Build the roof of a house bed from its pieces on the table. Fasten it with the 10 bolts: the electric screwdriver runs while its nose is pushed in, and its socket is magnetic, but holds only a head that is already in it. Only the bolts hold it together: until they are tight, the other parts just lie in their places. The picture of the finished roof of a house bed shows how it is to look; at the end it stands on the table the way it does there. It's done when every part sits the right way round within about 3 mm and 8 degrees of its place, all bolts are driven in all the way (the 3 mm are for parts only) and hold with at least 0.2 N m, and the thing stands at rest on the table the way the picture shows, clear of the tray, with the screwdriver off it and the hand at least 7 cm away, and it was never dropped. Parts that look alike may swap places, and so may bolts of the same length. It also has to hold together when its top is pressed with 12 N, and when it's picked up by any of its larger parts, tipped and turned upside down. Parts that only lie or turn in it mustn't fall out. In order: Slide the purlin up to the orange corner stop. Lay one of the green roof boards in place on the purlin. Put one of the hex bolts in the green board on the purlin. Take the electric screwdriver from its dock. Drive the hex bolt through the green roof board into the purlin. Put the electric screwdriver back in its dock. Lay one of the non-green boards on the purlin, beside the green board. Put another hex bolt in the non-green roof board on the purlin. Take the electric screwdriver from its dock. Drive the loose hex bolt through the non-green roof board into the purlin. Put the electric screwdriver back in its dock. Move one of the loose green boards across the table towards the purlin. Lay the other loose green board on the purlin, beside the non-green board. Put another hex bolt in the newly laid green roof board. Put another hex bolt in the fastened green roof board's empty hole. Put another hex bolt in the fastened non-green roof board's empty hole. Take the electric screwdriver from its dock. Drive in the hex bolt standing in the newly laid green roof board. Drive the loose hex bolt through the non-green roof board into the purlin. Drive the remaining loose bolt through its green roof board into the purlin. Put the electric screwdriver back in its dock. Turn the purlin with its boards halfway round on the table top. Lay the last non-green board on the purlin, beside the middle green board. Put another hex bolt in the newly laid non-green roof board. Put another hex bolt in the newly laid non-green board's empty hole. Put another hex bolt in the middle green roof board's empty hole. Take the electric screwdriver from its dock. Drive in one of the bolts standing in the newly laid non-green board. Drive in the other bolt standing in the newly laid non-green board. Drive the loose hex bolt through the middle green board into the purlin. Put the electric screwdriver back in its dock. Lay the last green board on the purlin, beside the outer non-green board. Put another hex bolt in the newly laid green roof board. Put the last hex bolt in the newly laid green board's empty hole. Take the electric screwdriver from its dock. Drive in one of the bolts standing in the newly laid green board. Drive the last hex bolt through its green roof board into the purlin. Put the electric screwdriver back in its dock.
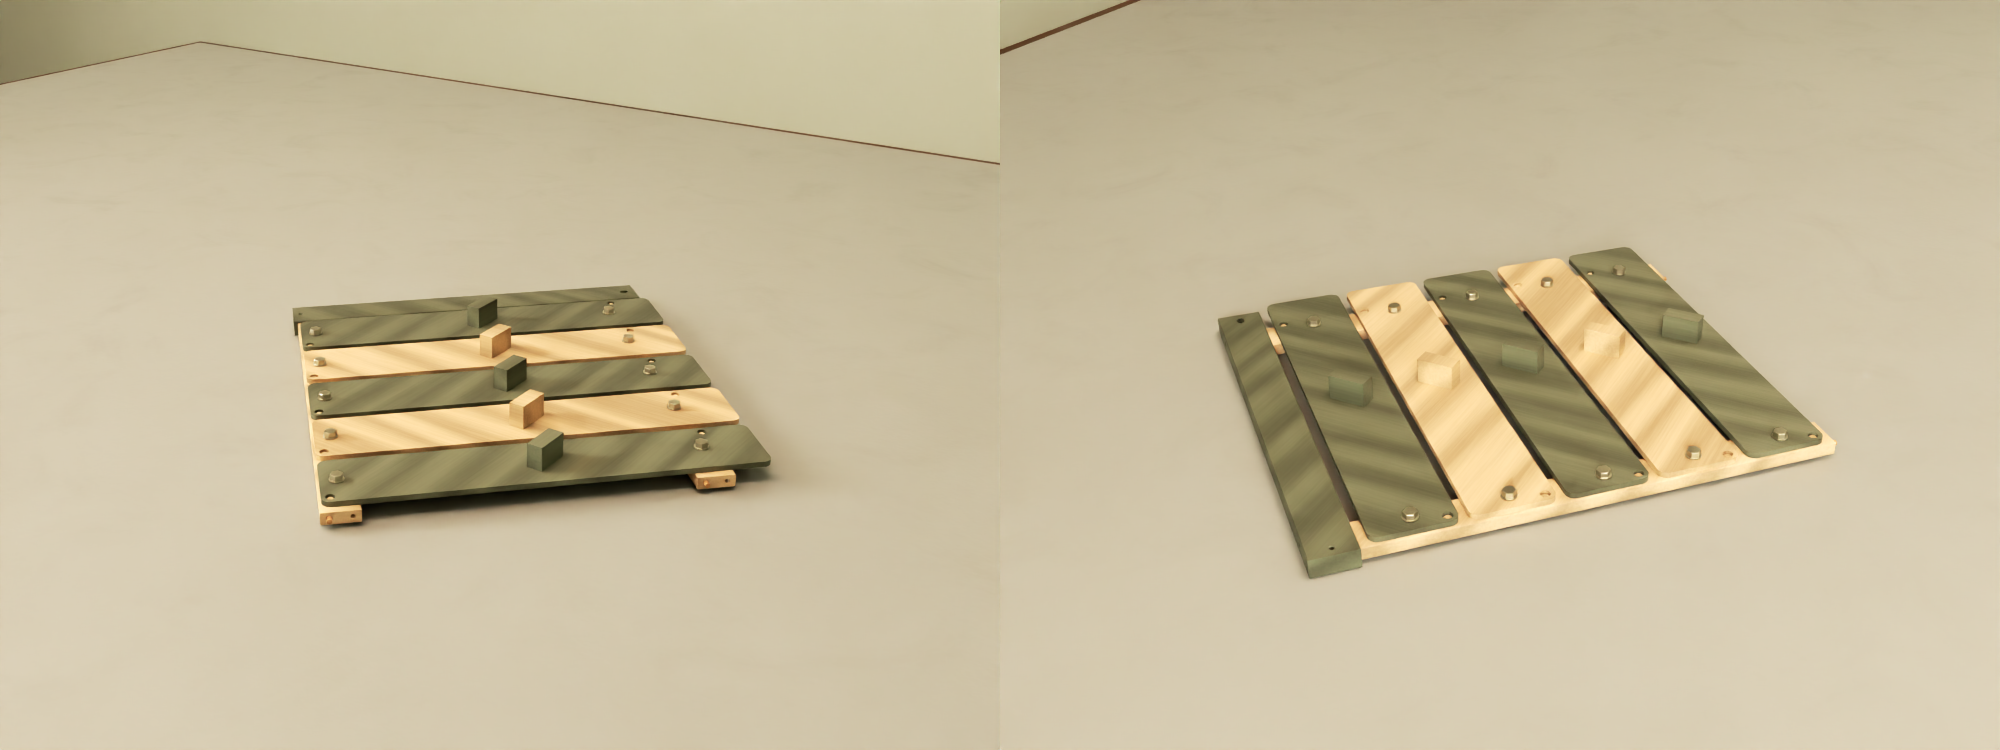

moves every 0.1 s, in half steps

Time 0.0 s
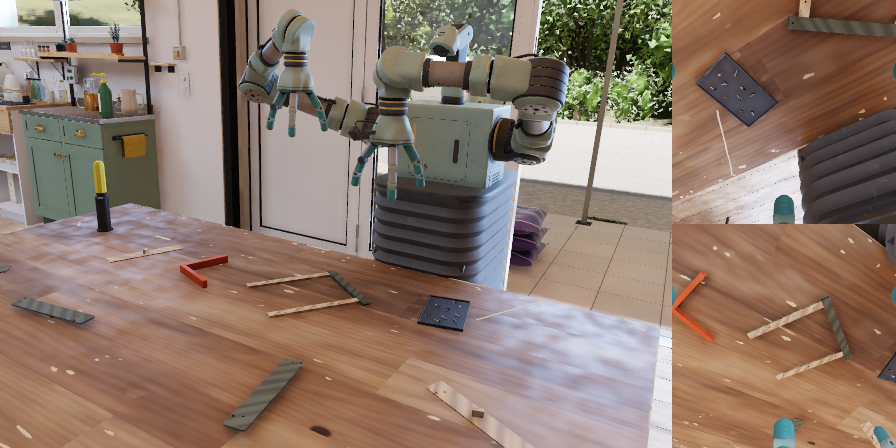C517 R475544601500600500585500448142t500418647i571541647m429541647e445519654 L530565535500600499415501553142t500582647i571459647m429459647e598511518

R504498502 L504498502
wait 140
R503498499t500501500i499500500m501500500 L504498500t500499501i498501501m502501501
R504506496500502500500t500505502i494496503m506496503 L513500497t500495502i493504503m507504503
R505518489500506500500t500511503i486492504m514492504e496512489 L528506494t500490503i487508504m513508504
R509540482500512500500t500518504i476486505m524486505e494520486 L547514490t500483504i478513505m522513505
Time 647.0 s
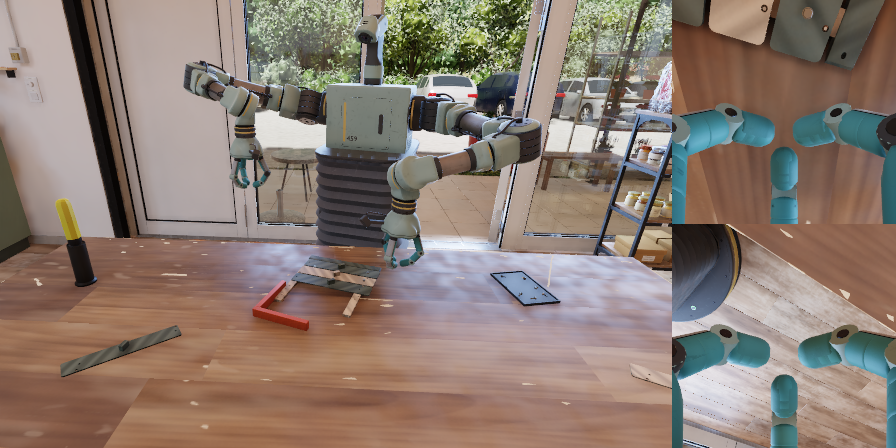C523 R435586523500600500400500502021t500481633i516509632m484510633e391512576 L543618463496600498454500589015t500515633i513492632m487492632e609539476

L617500483498482501500
L616502482499482503500
L615502480501482502500
L615502480501480502500
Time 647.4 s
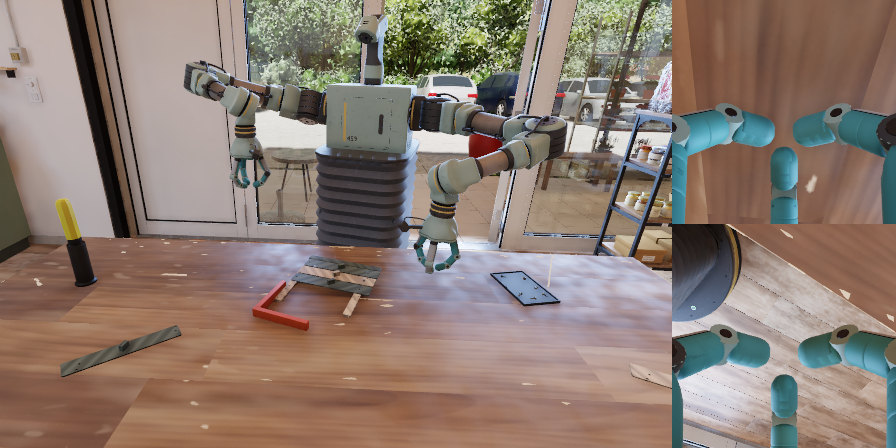C523 R436586523500600500400500502021t500481633i516509632m484510633e391512576 L565618459495600498443499582015t500515633i513492632m487492632e628539485

L613500481500480500500
L613500481498482501500
L613502481499482503500
L611502482499482503500
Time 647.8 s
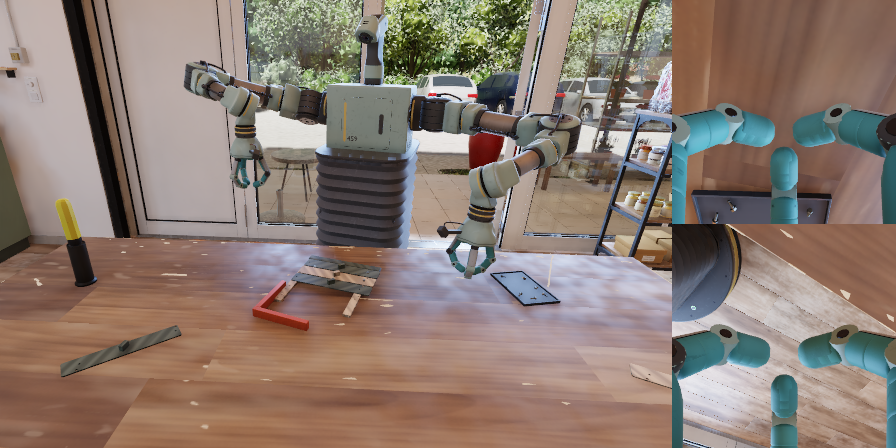C523 R436586523500600500400500502021t500481633i516509632m484510633e391512576 L586619455493600497434498575015t500515633i513492632m487492632e642538496

L609500482501482502500
L608500485501482502500
L610500484501482502500
L605502484499482503500
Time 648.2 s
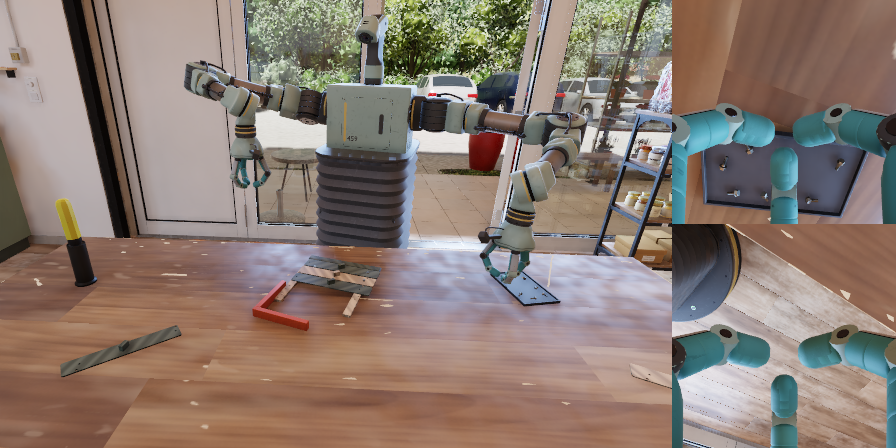C523 R436586523500600500400500502021t500481633i516509632m484510633e391512576 L607620452492600497425496566015t500515633i513492632m487492632e651538505

L586510485498486501500
L565520489498490501500
L539524493500494500500
L521522498
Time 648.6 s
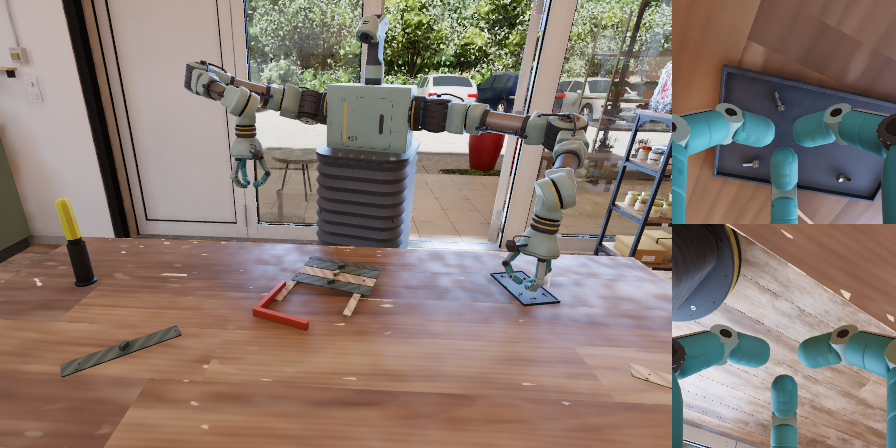C523 R436586523500600500400500502021t500481633i516509632m484510633e391512576 L619624449491600496421496561015t500515633i513492632m487492632e655539510

L504514499
L501506502
hold
hold
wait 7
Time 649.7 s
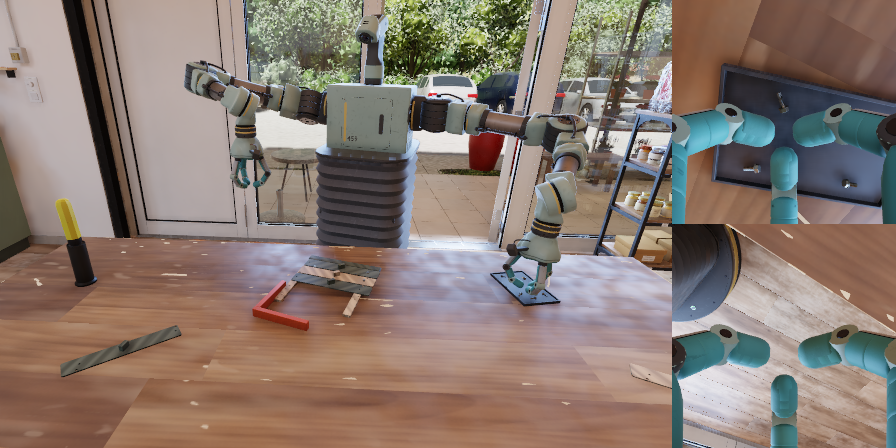C523 R436586523500600500400500502021t500481633i516509632m484510633e391512576 L619625449492600496421496561015t500515633i513492632m487492632e654540509

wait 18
L497498502
L493500500500502500500
L489502498500506500500
L486504497500508500500
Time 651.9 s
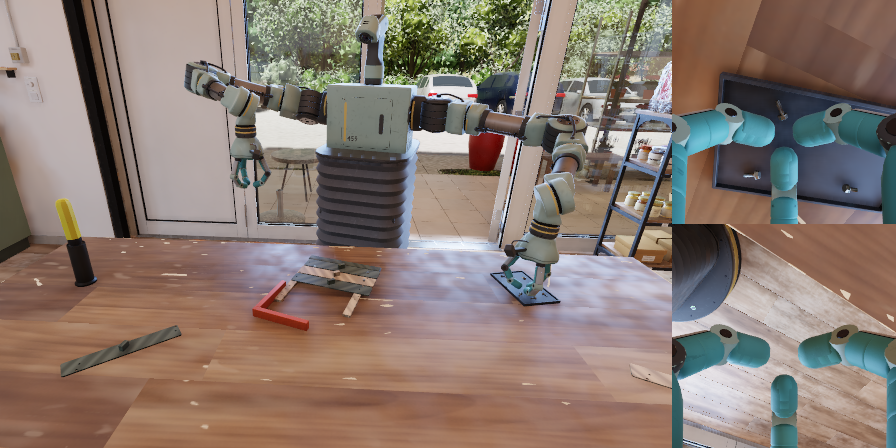C523 R436586523500600500400500502021t500481633i516509632m484510633e391512576 L618626449492600496423496563015t500515633i513492632m487492632e654540508

L486504497499506498500
L489506498499504498500
L492506498500504500500
L496508501
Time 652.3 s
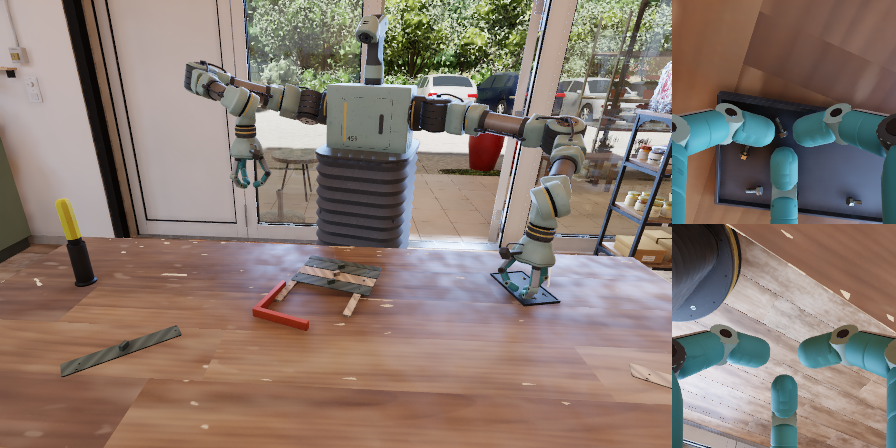C523 R436586523500600500400500502021t500481633i516509632m484510633e391512576 L616627448492600496425496566015t500515633i513492632m487492632e652541507

L498506501
L501504502
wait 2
Lt500497500i498501500m501500501
Lt500495500i496502500m503501501
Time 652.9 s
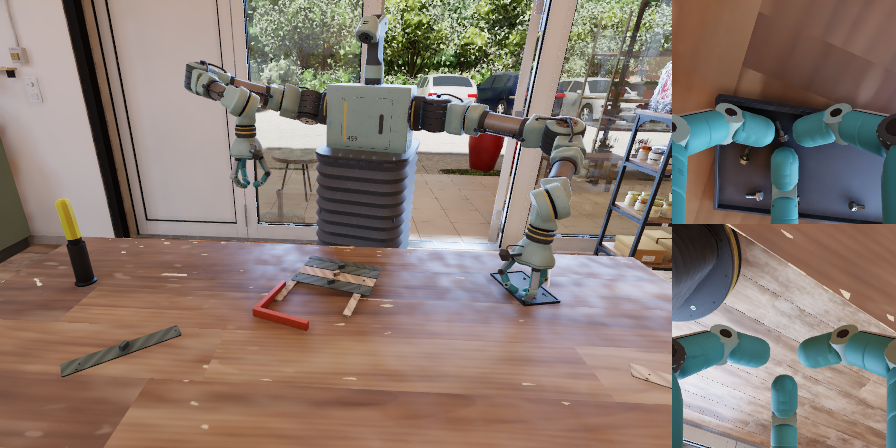C523 R436586523500600500400500502021t500481633i516509632m484510633e391512576 L616628448492600496425496566014t500515633i513492632m487493631e652542506

Lt500495500
Lt500495500i496503500m503502501
Lt500495500i496503500m503502501
Lt500495500i496503500m503502501
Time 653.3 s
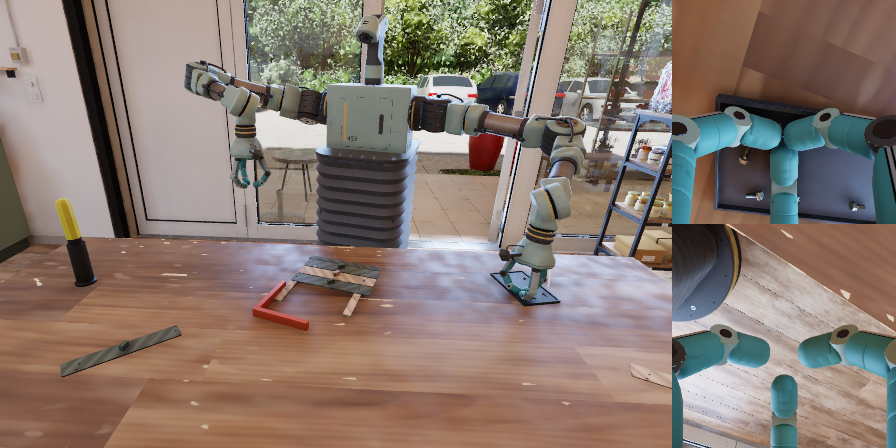C523 R436586523500600500400500502021t500481633i516509632m484510633e391512576 L616628448492600496425496566003t500508633i509495633m491495632e652542506

Lt500501500i501500500m504502501
L499498503t500500499i498501498m501501499
L498494501
L498488501t500498499m499500499
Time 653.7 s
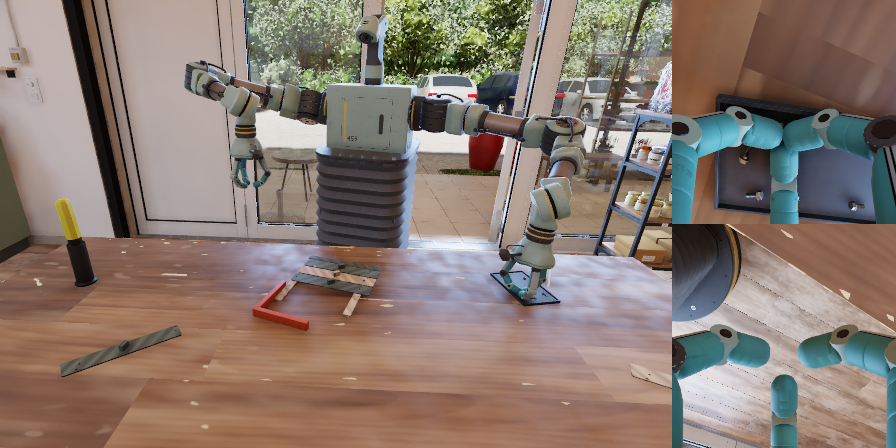C523 R436586523500600500400500502021t500481633i516509632m484510633e391512576 L616628448492600496425496566002t500508633i509495633m493496632e652541506

L499480503m500500499
L501474504m501500499
L499470503
L498476501
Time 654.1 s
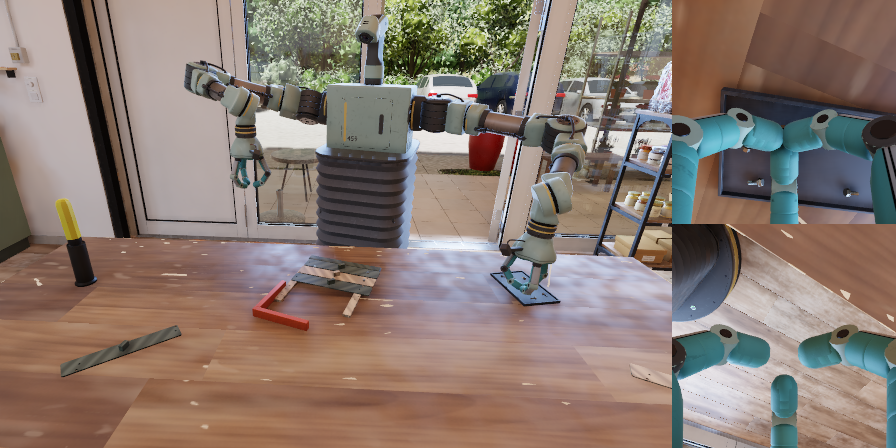C523 R436586523500600500400500502021t500481633i516509632m484510633e391512576 L616624448492600496425496566001t500507632i508495632m492495632e653540507

hold
hold
hold
hold
Lm501501499
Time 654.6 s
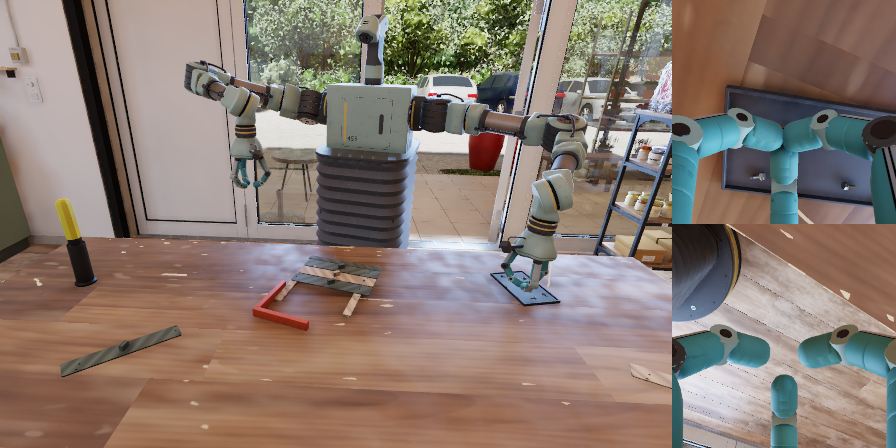C523 R436586523500600500400500502021t500481633i516509632m484510633e391512576 L616623448492600496425496566001t500507632i508495632m492495632e653540507

hold
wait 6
L501496502
hold
L501494502
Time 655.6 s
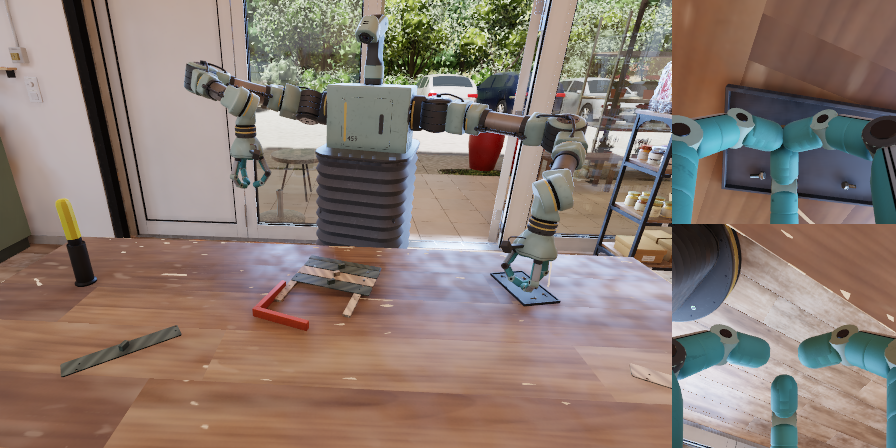C523 R436586523500600500400500502021t500481633i516509632m484510633e391512576 L616623448492600496425496566001t500507632i508495632m492495632e653540507

L499490503
L495480503
L489470502499502498500
L476466504499504498500
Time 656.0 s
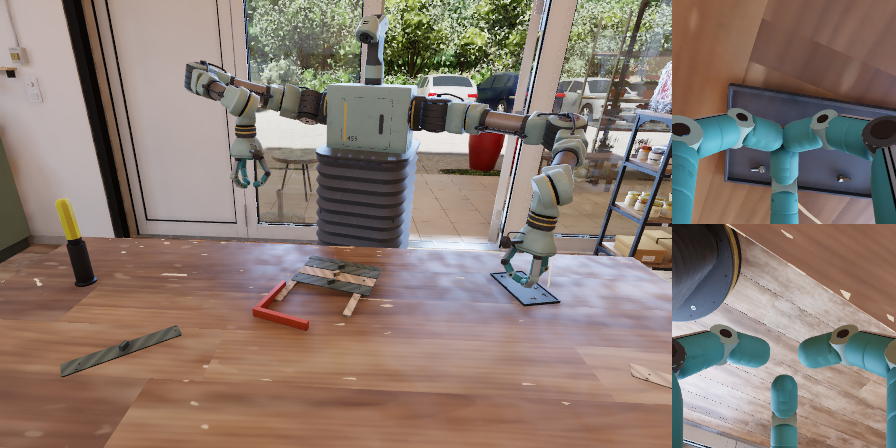C523 R436586523500600500400500502021t500481633i516509632m484510633e391512576 L615620448492600496425496566001t500507632i508495632m492495632e653539508

L456470510499506498500i499501499
L431476516499510498500
L407486520501514497500
L392496523501518497500
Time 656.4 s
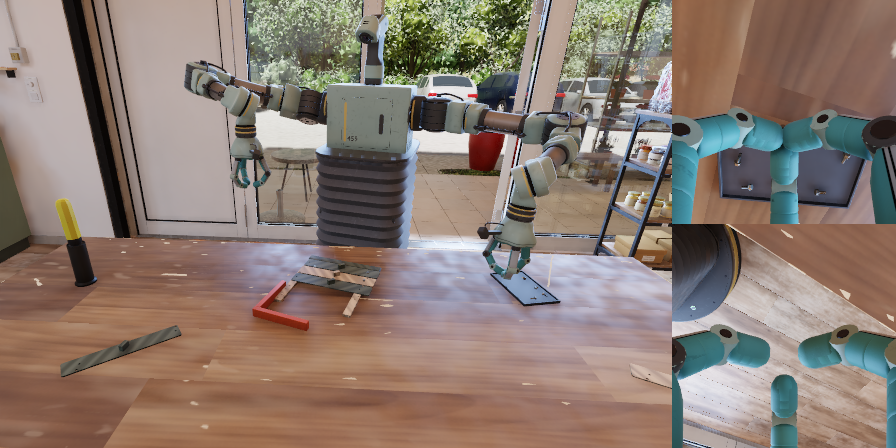C523 R436585523500600500400500502021t500481633i516509632m484510633e391512576 L601616451493600496430498571001t500507632i508495632m492496632e651538504

L383500527501518497500
L381500528499518498500
L381500528499518498500e435502440
Re501500497 L384502525499518498500
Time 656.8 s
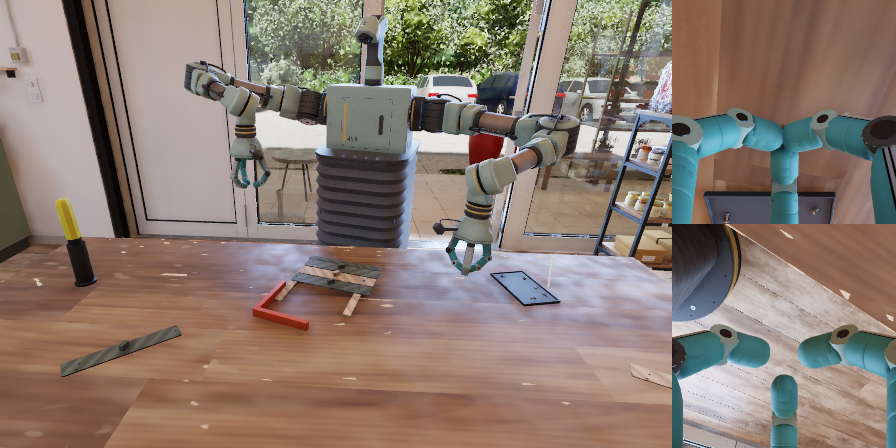C523 R436586523500600500400500502021t500481633i516509632m484510633e391512576 L579617455494600497439499579001t500507632i508495632m492496632e641539494

L384502525501518497500
L384496525502518499500
L384502528502518499500
L384502528499518498500i499501500
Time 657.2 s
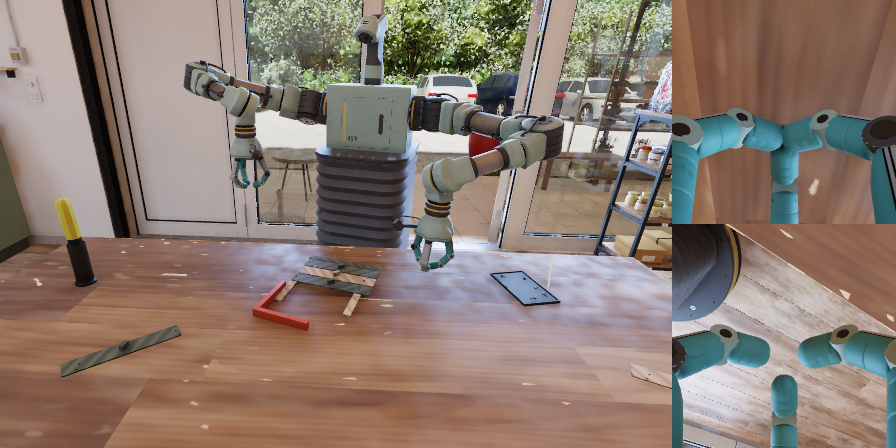C523 R436586523500600500400500502021t500481633i516509632m484510633e391512576 L557617460496600498449500586001t500507632i508495632m492496632e625538483

L384500528499518498500
L385500527499518498500
L385498527499518498500
L385498527499518498500e389514472
